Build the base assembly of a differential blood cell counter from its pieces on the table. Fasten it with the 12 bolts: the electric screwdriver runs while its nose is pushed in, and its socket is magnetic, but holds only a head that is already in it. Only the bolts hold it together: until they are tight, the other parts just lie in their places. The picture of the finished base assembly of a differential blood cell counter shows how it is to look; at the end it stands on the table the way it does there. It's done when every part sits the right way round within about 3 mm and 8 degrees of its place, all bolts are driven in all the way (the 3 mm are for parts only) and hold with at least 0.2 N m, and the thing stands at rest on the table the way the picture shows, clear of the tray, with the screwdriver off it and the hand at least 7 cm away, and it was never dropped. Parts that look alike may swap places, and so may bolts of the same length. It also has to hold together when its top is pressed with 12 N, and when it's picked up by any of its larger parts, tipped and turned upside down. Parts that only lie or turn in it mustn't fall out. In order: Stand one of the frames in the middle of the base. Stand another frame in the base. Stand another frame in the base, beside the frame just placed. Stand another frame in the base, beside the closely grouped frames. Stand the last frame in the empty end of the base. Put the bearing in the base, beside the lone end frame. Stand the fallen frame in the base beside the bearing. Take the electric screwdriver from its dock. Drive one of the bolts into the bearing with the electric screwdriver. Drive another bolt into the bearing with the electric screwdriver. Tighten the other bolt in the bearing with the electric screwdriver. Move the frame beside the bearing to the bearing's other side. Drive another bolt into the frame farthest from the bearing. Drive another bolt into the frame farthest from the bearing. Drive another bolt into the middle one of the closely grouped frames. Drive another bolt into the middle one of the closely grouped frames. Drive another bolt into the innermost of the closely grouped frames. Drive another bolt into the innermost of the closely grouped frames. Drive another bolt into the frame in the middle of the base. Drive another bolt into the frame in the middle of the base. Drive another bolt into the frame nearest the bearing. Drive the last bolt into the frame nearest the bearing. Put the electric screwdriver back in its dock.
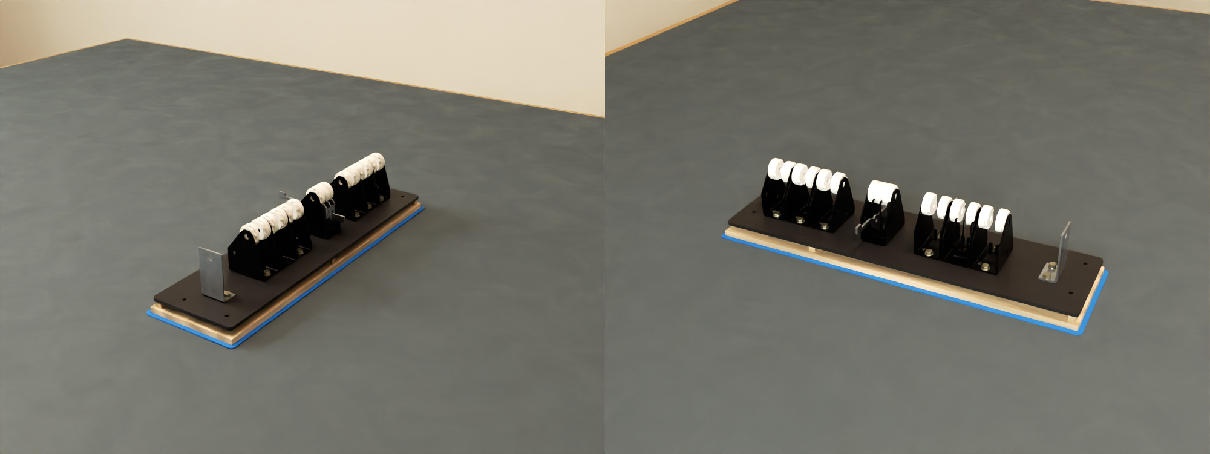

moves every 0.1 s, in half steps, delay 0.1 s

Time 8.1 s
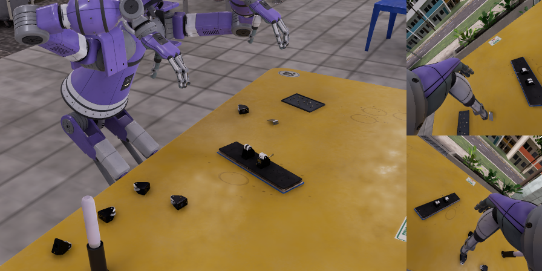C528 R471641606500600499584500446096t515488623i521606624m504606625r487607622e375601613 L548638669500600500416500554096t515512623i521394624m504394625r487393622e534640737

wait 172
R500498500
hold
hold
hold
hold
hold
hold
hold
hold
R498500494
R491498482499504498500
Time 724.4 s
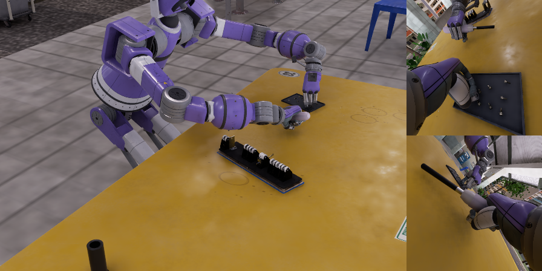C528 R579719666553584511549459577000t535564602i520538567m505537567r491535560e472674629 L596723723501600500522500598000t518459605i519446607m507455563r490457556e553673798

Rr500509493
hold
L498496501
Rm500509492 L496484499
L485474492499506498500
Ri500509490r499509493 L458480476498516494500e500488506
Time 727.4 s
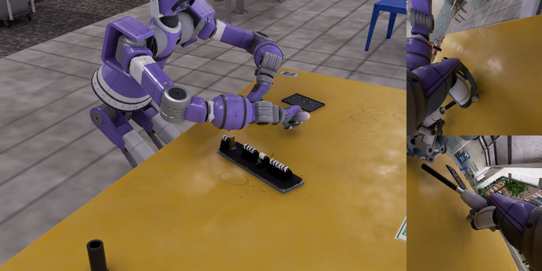C528 R579719666553584511549459577000t535564602i520538567m506537567r491535560e472674629 L544723693518595476580500561000t518459606i519447607m507455563r490457556e553681790

Rr498509493 L501510502
hold
L500504500i500503498
Rr499509493
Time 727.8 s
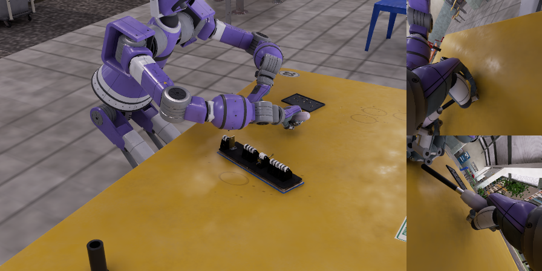C528 R579719666553584511549459577000t535564602i520538567m506537567r490535560e472674629 L544724694518595476580500561000t518459605i519447607m507455563r490457556e552681790

hold
hold
hold
Ri501509490r500509493
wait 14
Ri502509490 Lt500496498
Rm499510492
hold
hold
Ri501509490r499509494
hold
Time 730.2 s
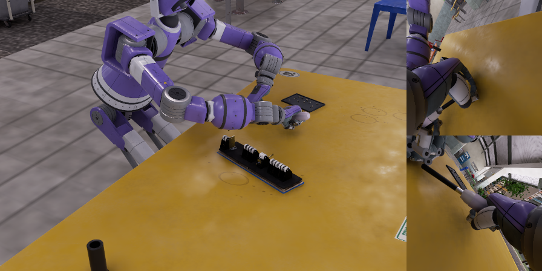C528 R579719666553584511549459577000t535564602i521538567m505537567r491535560e472674629 L544724694518595476580500561000t518459605i519446607m507455563r490457556e552681790

hold
hold
Rr499509493
Rm500509492
Ri500509490 Li500503499
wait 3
R497502503m501510492
R491504507
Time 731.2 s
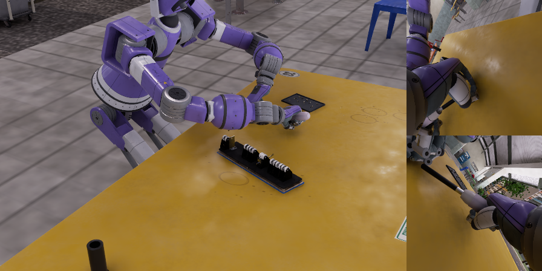C528 R579719666553584511549459577000t535564602i520538567m505537567r490535560e472674629 L544724694518595476580500561000t518459605i519446607m507455563r490457556e552681790

R488506510
R489506511
R491504511i501508490
R492502508 L500502500
